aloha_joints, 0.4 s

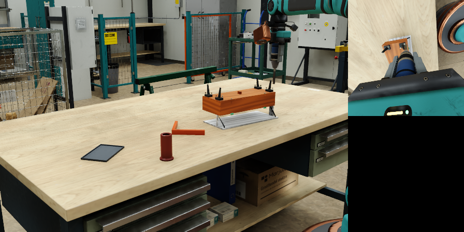R joints 15 1 92 1 88 -105, 646 -156 265, 0 3 -100, -100 0 0, 37. Camera -587 1229 505, 80 -54 -26, -57 -82 -2
[0.268, 0.017, 1.604, 0.022, 1.530, -1.841, 0.33]

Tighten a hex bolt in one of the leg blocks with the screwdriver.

[0.264, 0.018, 1.610, 0.012, 1.515, -1.836, 0.24]
